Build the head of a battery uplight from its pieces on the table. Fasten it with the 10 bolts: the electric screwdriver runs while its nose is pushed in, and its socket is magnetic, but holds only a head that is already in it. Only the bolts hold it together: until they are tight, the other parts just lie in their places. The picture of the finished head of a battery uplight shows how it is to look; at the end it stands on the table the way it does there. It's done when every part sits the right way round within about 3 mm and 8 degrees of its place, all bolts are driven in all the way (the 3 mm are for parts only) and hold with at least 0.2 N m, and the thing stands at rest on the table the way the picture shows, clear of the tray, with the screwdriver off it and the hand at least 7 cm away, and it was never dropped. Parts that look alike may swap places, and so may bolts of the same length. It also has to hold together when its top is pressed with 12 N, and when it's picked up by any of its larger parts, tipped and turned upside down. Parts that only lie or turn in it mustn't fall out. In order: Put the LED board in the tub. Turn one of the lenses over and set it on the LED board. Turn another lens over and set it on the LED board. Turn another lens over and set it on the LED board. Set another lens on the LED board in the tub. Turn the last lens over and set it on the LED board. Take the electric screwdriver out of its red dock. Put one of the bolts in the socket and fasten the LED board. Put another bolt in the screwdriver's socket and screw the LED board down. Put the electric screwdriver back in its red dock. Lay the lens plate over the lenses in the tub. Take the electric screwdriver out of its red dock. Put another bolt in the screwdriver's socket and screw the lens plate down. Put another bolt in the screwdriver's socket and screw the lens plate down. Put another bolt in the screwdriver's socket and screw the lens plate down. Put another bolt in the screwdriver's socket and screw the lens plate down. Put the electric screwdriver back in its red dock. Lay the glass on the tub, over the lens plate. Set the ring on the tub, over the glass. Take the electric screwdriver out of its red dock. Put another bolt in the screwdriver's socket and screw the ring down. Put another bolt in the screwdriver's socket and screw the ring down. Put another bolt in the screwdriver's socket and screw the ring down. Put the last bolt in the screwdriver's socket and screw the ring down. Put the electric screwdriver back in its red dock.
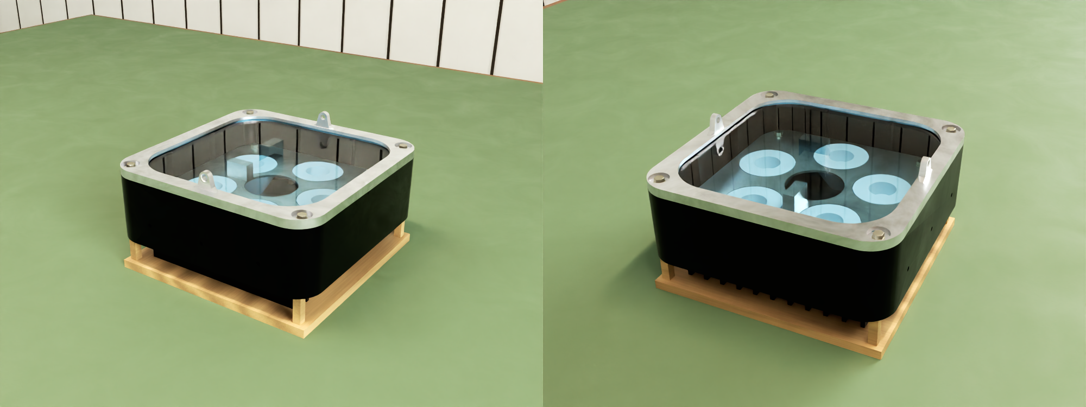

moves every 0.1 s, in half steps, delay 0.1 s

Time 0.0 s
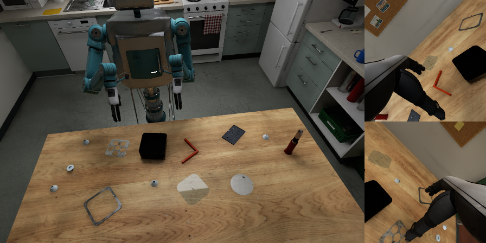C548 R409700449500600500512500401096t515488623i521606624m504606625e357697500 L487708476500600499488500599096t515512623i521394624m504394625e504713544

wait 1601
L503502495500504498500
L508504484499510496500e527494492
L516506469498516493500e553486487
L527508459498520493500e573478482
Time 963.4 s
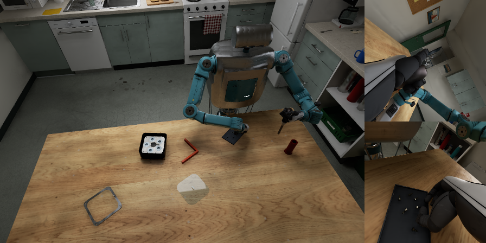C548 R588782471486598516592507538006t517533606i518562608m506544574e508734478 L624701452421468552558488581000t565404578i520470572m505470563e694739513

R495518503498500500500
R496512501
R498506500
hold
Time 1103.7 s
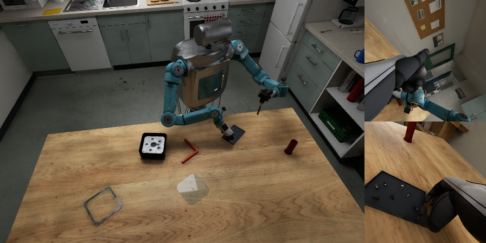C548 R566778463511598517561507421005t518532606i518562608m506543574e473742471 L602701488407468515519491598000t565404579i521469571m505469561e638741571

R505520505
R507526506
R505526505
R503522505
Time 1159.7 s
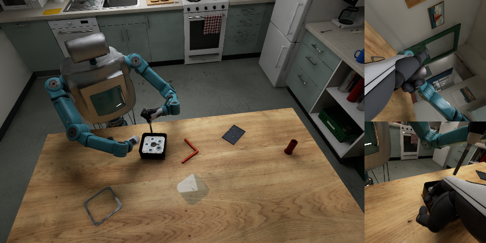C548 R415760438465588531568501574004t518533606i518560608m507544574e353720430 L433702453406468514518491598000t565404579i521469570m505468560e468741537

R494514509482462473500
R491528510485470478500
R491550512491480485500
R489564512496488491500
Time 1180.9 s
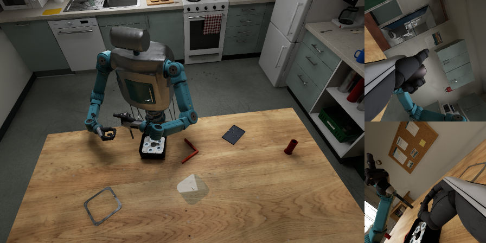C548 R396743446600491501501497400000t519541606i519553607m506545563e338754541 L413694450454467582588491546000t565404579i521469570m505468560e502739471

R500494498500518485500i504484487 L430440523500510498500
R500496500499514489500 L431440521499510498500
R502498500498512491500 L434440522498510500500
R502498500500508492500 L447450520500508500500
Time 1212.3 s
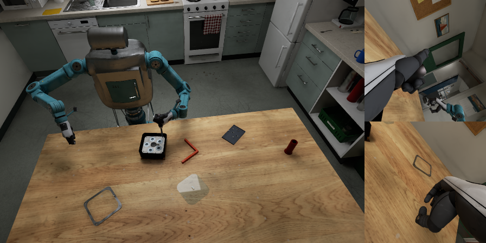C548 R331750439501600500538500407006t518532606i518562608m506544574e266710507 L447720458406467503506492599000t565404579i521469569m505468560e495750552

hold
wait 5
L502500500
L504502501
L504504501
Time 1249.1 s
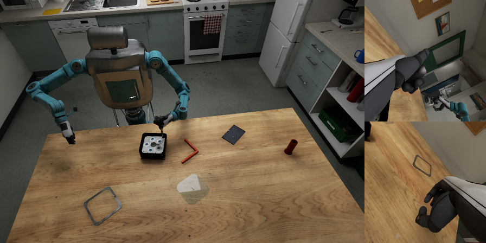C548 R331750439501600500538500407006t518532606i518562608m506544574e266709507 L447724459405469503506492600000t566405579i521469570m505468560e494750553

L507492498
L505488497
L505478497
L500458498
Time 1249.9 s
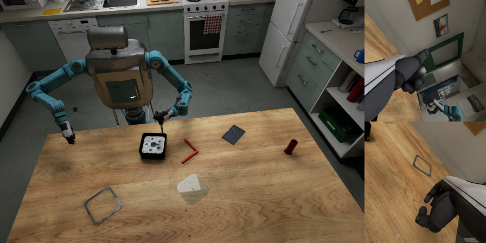C548 R331750439501600500538500407006t518532606i518562608m506544574e266709507 L448713458405467503506492599000t566405579i521469570m505468560e498747551

hold
L500500500
hold
hold
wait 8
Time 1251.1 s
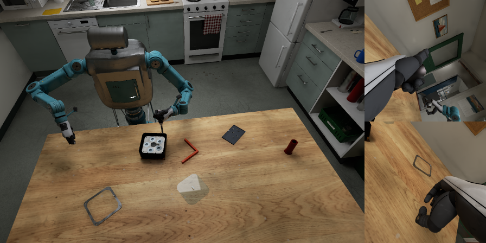C548 R331750439501600500538500407006t518532606i518562608m506544574e266709507 L448711458406467503506492599000t566405579i521469570m505468560e499746551

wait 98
B500502500
B500506500
B500511500
B500517500
B500522501
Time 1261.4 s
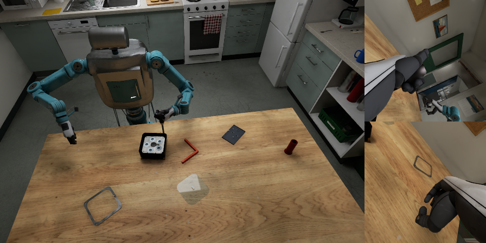C548 R334750439501600500538500407006t518532606i518562608m506544574e269709508 L451711459406467503506492599000t566405579i521469570m505468560e502746551

B500527501
B500532500
B500537500
B500541501
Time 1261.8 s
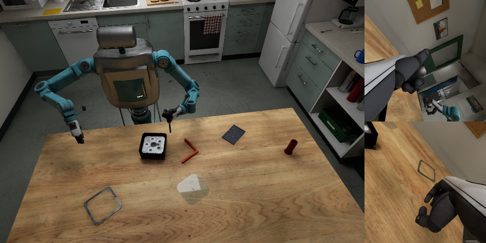C548 R346750440501600500538500408006t518532606i518562608m506544574e280709509 L462711460406467503506492599000t566405579i521469570m505468560e514746553

B500545501
B500549501
B500553501
B500556501
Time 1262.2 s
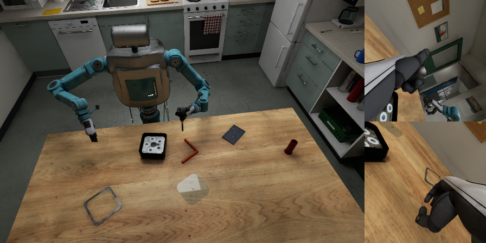C548 R366750443501600500538500408006t518532606i518562608m506544574e301709511 L483711463406467503506492599000t566405579i521469570m505468560e534746555

B500559501
B500562501
B500565501
B500567501
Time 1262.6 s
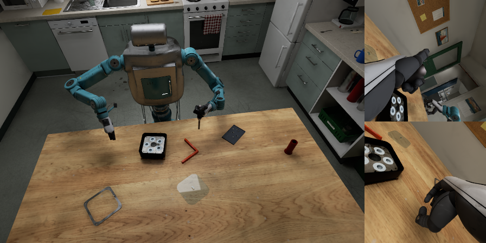C548 R393750446501600500539500408006t518532606i518562608m506544574e327709514 L509711466405467502505492599000t566405579i521469570m505468560e560746559

B500569501
B500570501
B500571501
B500571501
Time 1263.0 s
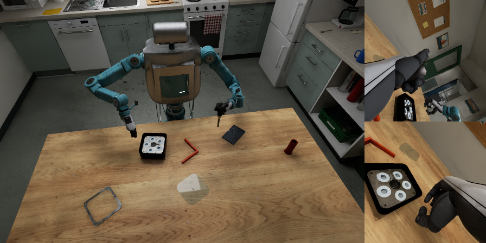C548 R424750450501600500539500408006t518532606i518562608m506544574e358709518 L541711471406467502505492600000t566405579i521469570m505468560e591746563

B500572501
B500572502
B499571502
B499570501
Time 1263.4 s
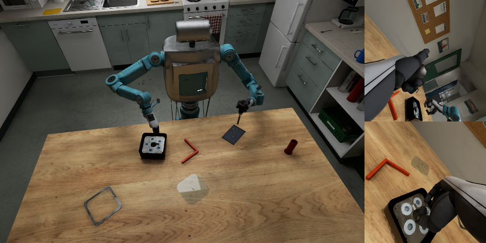C548 R457750454501600500539500408006t518532606i518562608m506544574e390709521 L573711475405467502505492600000t566405579i521469570m505468560e623746568

B500569501
B500567501
B500565501
B500563501
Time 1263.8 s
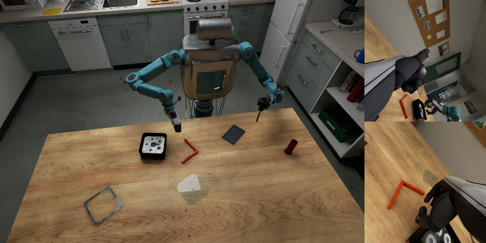C548 R488750458501600500540500408006t518532606i518562608m506544574e421709525 L605711480406467501504492600000t566405579i521469570m505468560e654746573

B500560501
B500556501
B500553501
B500550501
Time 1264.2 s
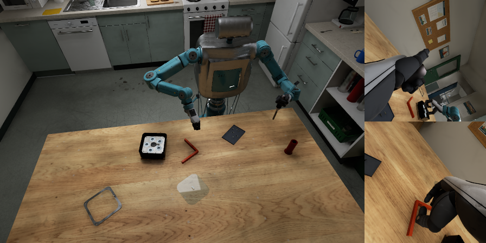C548 R515750462501600500540500408006t518532606i518562608m506544574e449709529 L632711484406467501504492600000t566405579i521469570m505468560e681746577

B500546501
B500541501
B500536500
B500532500
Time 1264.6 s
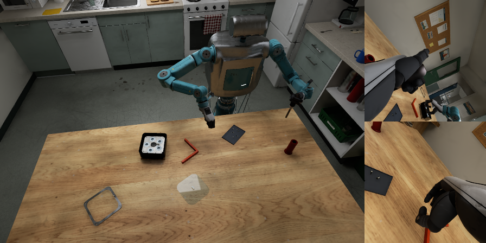C548 R537750465501600500540500408006t518532606i518562608m506544574e469709531 L653711487406467501504492600000t566405579i521469570m505468560e702746581

B500528500
B500522501
B500517501
B500512500
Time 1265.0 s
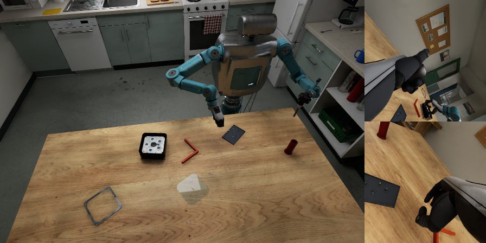C548 R549750466501600500540500408006t518532606i518562608m506544574e482709533 L666711489406467501504492600000t566405579i521469570m505468560e714746582

B500507500
hold
hold
hold
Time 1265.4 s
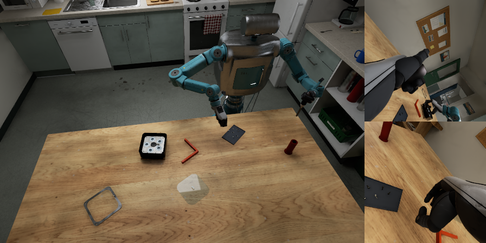C548 R553750467501600500540500408006t518532606i518562608m506544574e486709534 L669711489406467501504492600000t566405579i521469570m505468560e718746583

hold
hold
hold
hold
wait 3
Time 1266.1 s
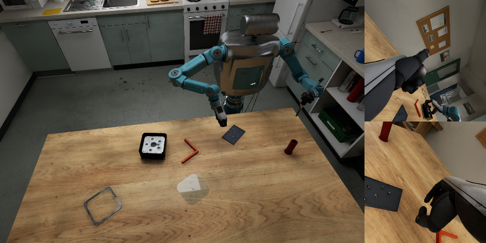C548 R553750467501600500540500408006t518532606i518562608m506544574e485709534 L669711489406467501504492600000t566405579i521469570m505468560e718746583

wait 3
R504504501 L500494500
R511514505500502498500 L498484500
R524528510503504495500 L490474499500508498500
R540544514506508491500 L474466497500518500500
R549556517507510489500 L456466493498530500500
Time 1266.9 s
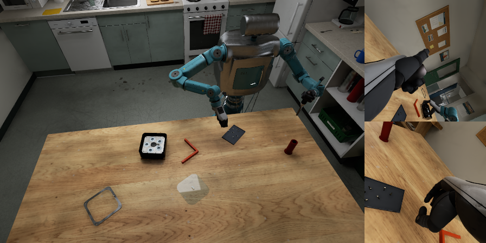C548 R555753468503600501539500408006t518532606i518562608m506544574e487712533 L668708490405468503506491599000t566405579i521469570m505468560e719745581

R555562520505510487500 L437476488498542500500
R557564521505510487500 L427484485500548500500
R555562520505510489500 L427486487500548498500
R551558519505510489500 L438488490499542498500
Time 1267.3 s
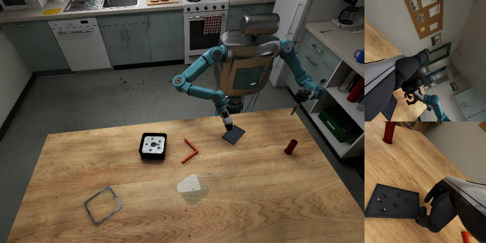C548 R567766472512599506532502405006t518532606i518562608m506544574e492722532 L656703488411467530534492594000t566405579i521469570m505468560e716744564

R541552517504506491500 L456492495498530500500
R528542513501504494500 L474496497500516500500
R513526507 L490498499
R503514503 L498498500499500498500
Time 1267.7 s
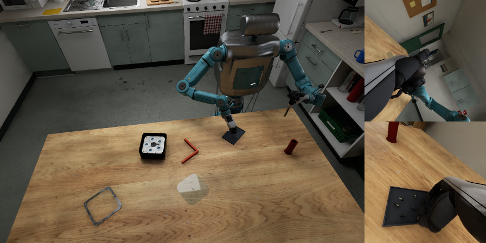C548 R577778476519598508527503404006t518532606i518562608m506544574e498732533 L646701488420467550556493583000t566405579i521469570m505468560e710742551

hold
L500500500
hold
hold
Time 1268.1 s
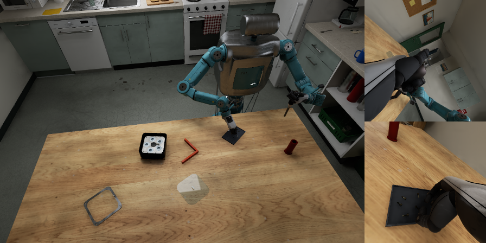C548 R577779476519598508527502404006t518532606i518562608m506544574e499733533 L645701488420467551556493583000t566405579i521469570m505468560e710742550

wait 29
R500504500
R502510500
R506518501
R506520501501500502500
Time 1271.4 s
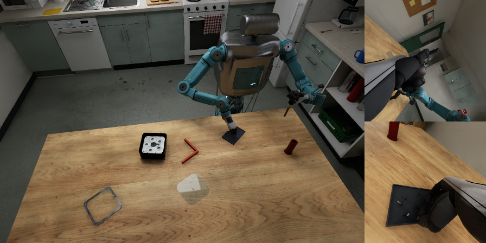C548 R577781476519598508527502404006t518532606i518562608m506544574e499733534 L645701488420467551556493583000t566405579i521469570m505468560e710742551

R504520501
R504518501
R501512502
R500506500
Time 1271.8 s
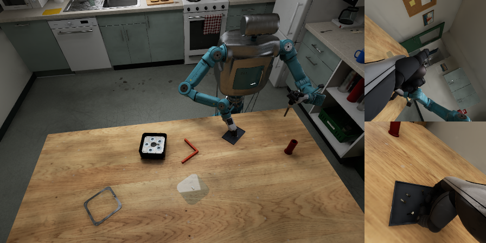C548 R578785476518598508527503404006t518532606i518562608m506544574e501735534 L645701488420467551556493583000t566405579i521469570m505468560e710742551

hold
hold
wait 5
R500504500
hold
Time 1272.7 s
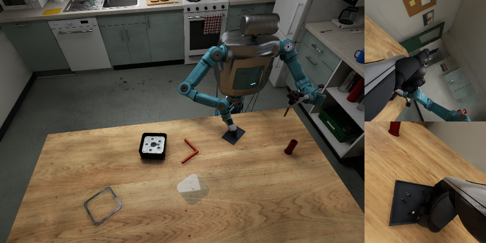C548 R578786476518598508527503404006t518532606i518562608m506544574e501735534 L645701488420467551556493583000t566405579i521469570m505468560e710742551

R500504502
R500506502t500501500
Rt500503499i500498499m500500499
Rt500504499i500496499m500500497
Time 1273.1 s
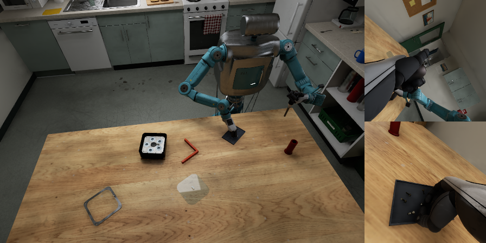C548 R578786476518598508527503404005t518532606i518562607m506544574e501736534 L645701488420467551556493583000t566405579i521469570m505468560e710742551

hold
Rm500500497
Rt500502499m500500497
R500504500i500499500m500500497
